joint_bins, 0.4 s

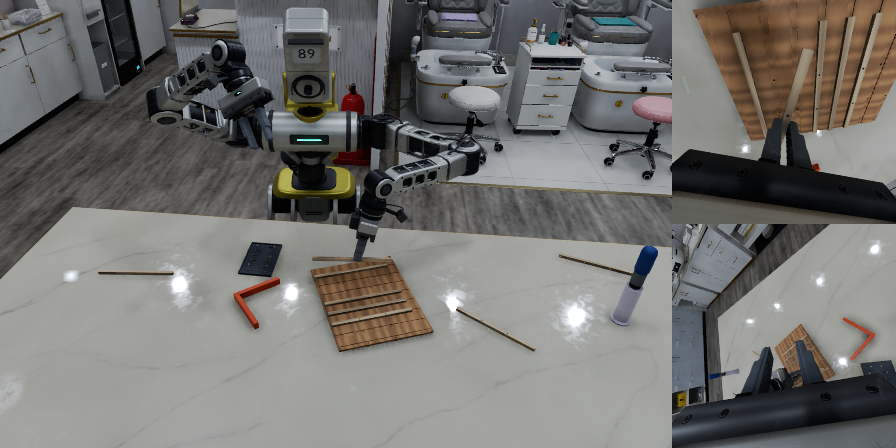R joints 127 32 -77 83 -80 84 -105, 497 -82 458, 60 37 -71, -9 -85 -52, 32. L joints 95 49 -92 110 -88 75 147, 447 143 100, 15 -23 -96, 98 -6 17, 8. Torso joints 285. Base. Camera 1526 90 940, -82 -1 -57, -1 100 0

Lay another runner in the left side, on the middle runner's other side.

128 128 128 128 128 128 128 73 111 131 121 122 127 119 175 1 128 128 128 128
